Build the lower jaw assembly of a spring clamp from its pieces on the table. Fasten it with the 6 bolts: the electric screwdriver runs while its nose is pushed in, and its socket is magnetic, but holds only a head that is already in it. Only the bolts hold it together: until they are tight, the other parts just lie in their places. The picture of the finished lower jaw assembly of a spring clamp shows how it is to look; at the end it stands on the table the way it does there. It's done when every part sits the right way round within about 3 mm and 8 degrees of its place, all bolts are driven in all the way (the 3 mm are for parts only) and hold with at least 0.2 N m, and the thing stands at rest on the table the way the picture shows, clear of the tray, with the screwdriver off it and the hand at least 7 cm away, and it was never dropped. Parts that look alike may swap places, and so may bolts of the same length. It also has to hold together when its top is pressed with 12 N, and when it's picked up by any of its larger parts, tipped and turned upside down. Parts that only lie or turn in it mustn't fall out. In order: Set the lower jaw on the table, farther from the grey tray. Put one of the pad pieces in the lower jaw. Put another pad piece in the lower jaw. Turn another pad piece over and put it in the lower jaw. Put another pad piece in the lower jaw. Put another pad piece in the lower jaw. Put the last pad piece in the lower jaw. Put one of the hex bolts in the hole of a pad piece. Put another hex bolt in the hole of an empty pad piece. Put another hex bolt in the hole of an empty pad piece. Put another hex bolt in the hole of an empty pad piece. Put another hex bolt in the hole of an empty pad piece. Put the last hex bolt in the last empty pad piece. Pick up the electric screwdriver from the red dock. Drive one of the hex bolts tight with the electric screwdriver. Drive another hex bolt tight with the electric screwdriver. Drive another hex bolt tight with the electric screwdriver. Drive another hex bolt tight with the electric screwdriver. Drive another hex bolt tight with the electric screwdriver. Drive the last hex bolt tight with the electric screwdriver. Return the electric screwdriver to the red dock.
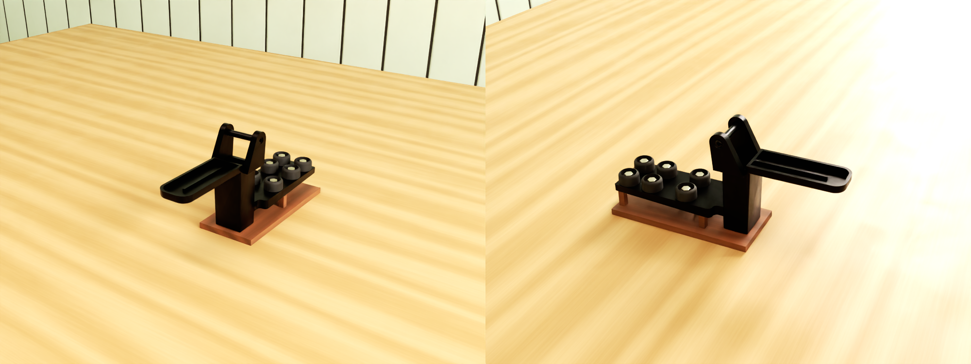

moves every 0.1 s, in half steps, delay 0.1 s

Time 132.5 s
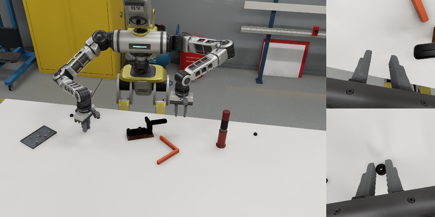C536 R405760558489599505461501408018e369717613 L524740565500600500401500511032e578670609

R501506501520500543500e553462446
R500506500515500536500e547470459
R500508500509498525500e534478472
R501508501506500514500
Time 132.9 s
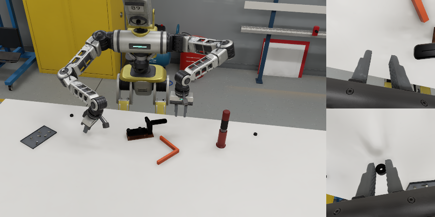C536 R405761558457588519460500408018e380707600 L524740565500600500401500511032e578670609

R503508500503500506500e511490491
hold
R500502500
hold
